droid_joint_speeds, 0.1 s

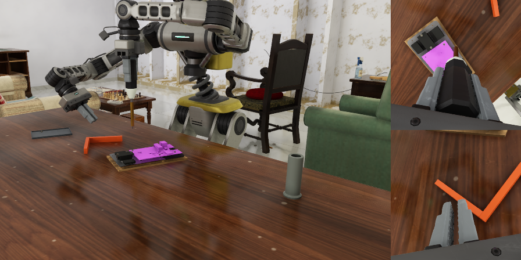R joints 47 41 -50 79 -77 88 -73, 441 -150 846, -27 66 -70, 96 23 -15, 8. L joints 105 25 -93 97 -76 92 4, 426 64 1022, 0 0 -100, -93 -38 0, 34. Torso joints 390. Base. Camera 1193 1008 1194, -73 -63 -28, -66 75 2

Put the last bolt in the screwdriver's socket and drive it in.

[0.49, 0.09, -0.39, -0.19, -0.77, 0.35, 0.21, 0.92, -0.13, 0.40, -0.08, -0.13, -0.18, -0.01, -0.54, 0.99, 0.001, 0.000, 0.000, 0.00]
